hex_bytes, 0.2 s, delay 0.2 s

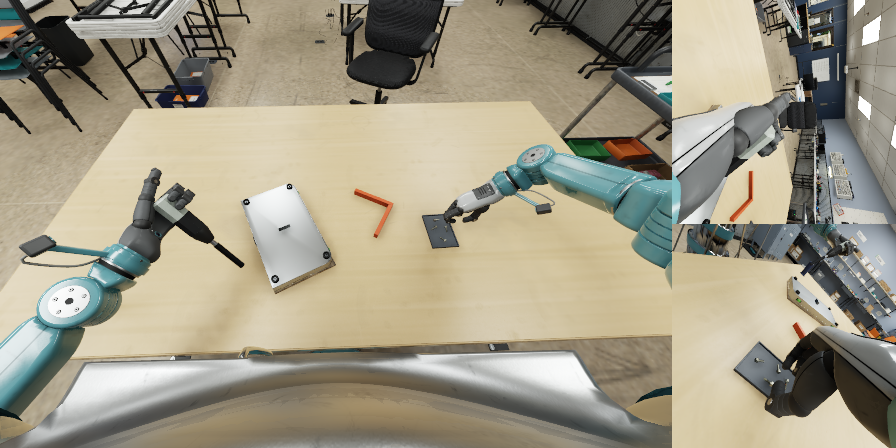R 341 559 361, -5 100 -1, -99 -5 -10, 12, tips 17 26 107, 18 62 108, 6 43 74. L -254 312 275, 77 -38 52, 31 -50 -81, 0, tips 66 -95 80, 22 -48 81, 5 -45 79. Base. Head -1 58. Camera 1369, 0 84 53, 100 0 0

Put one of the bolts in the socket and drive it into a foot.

8118B28677F0808652E9480A7EA7FC8077E77F580E7FF7D76C27F29467EF900791FFF800800800800800800800800800800800800800800
